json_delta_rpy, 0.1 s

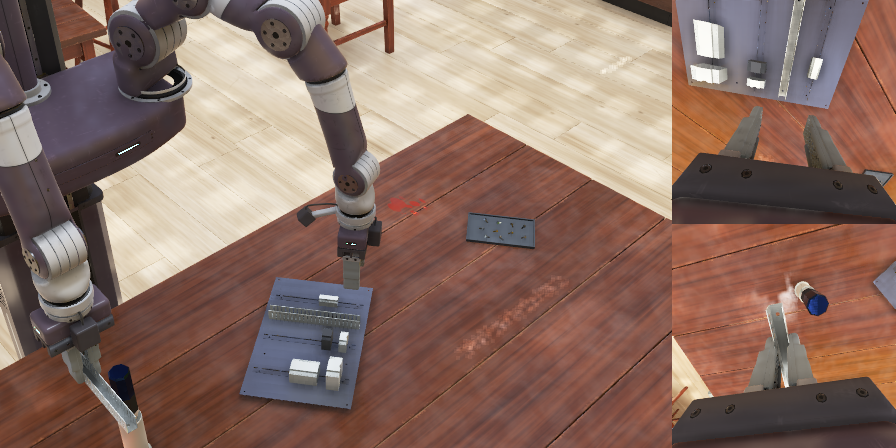R 417 -185 282, 0 -2 -100, 2 100 -2, 15. L 425 338 151, 0 0 -100, -62 78 0, 53. Base. Camera 1251 -468 1218, -57 52 -64, 67 74 1

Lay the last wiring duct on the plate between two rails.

{"right": {"position": {"x": -1.7, "y": 22.3, "z": 5.0}, "rotation": {"roll": 0.0, "pitch": -0.2, "yaw": 2.5}, "grip": 0.09}}
